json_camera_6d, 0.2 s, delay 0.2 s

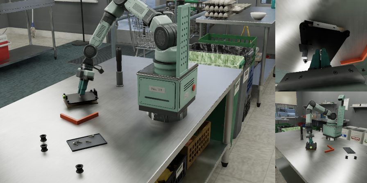R -301 3 1896, -23 97 9, 68 23 -70, 8. Camera 713, -2 -94 -35
{"arm": {"position": [-0.301, 0.003, 1.896], "rotation": [0.700, 0.103, 0.707, 0.676, 0.227, -0.701], "gripper": 0.008}}

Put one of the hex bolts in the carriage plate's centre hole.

{"arm": {"position": [-0.301, 0.007, 1.897], "rotation": [0.699, 0.103, 0.707, 0.676, 0.227, -0.701], "gripper": 0.007}}
